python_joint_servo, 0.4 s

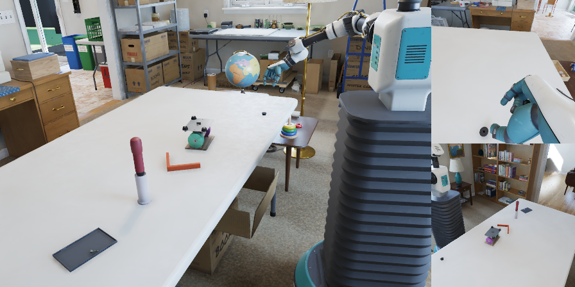R joints -23 90 75 138 -26 -7, 426 -614 162, 27 47 -84, 87 -49 1, 22, tips 15 21 124, 15 72 125, 6 43 75, -10 40 66, -21 39 59. Torso joints 357. Base. Camera 404 1225 682, 16 -89 -43, -99 -16 -4
arm.servo_j([-0.399, 1.572, 1.305, 2.406, -0.456, -0.115])
arm.gripper.move(0.022)
arm.move_thumb(0.015, 0.021, 0.124)
arm.move_index(0.015, 0.072, 0.125)
arm.move_middle(0.006, 0.043, 0.075)
arm.move_ring(-0.010, 0.040, 0.066)
arm.move_little(-0.021, 0.039, 0.059)
torso.move(0.357)
base.move(0.000, 0.000, 0.000)

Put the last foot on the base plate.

arm.servo_j([-0.214, 1.349, 1.263, 2.056, -0.551, -0.019])
arm.move_thumb(0.016, 0.021, 0.124)
arm.move_little(-0.021, 0.040, 0.059)
